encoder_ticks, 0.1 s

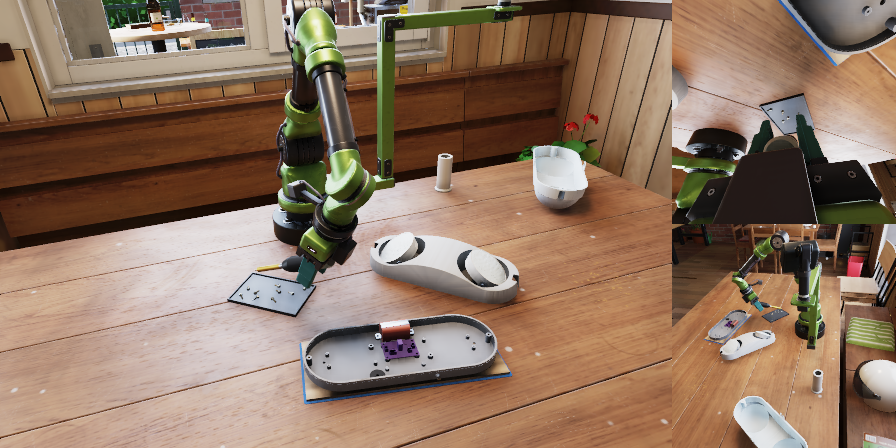R joints -1 25 -4 110 -36 80 -59, 309 -65 89, -39 -22 -89, 64 -77 -9, 35. Camera 967 -203 556, -84 24 -49, 30 95 -5
2035,2332,2000,3305,1636,2959,1375,35

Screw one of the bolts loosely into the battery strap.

2074,2300,2019,3239,1682,3030,1265,0
